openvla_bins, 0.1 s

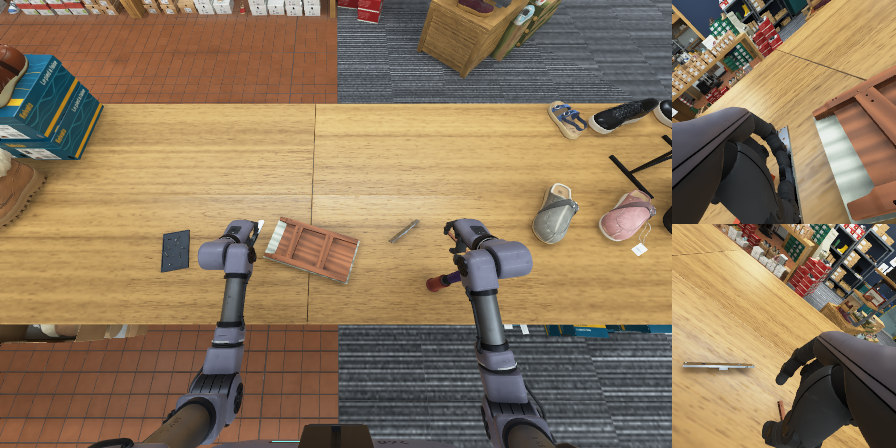R 350 50 747, 0 36 93, 0 -93 36, 26, tips 15 18 124, 23 75 126, 5 44 74, -11 40 66, -27 38 59. L -290 50 863, 0 33 94, -8 94 -33, 6, tips 15 -31 109, 22 -58 110, 5 -45 63, -12 -43 56, -28 -40 51. Base. Head 0 69. Camera 1645, 0 -36 -93

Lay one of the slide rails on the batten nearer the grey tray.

128 128 128 128 128 128 68 128 128 128 128 128 128 128 128 128 128 128 128 128 128 128 128 128 128 128 128 128 0 128 128 127 128 128 128 128 128 128 128 128 128 128 128 128 128 107 128 128 128
